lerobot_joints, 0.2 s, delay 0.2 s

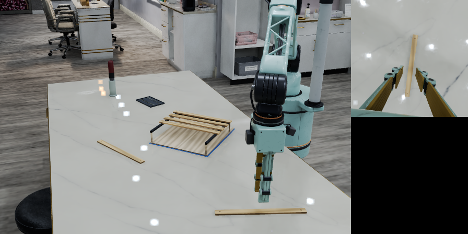R joints -57 53 68 -1 60 -108, 563 807 81, 0 -2 -100, 27 96 -2, 48. Torso joints 7. Base. Camera 1128 1801 786, -25 -89 -38, -96 28 -1
{"j1.pos": -56.6, "j2.pos": 53.4, "j3.pos": 68.1, "j4.pos": -0.6, "j5.pos": 59.7, "j6.pos": -107.5, "grip.pos": 27, "t1.pos": 7.4, "forward.pos": 0.0, "left.pos": 0.0, "turn_left.pos": 0.0}

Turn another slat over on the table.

{"j1.pos": -56.6, "j2.pos": 53.5, "j3.pos": 68.5, "j4.pos": -0.2, "j5.pos": 58.1, "j6.pos": -108.1, "grip.pos": 27, "t1.pos": 7.5, "forward.pos": 0.0, "left.pos": -0.1, "turn_left.pos": 0.0}
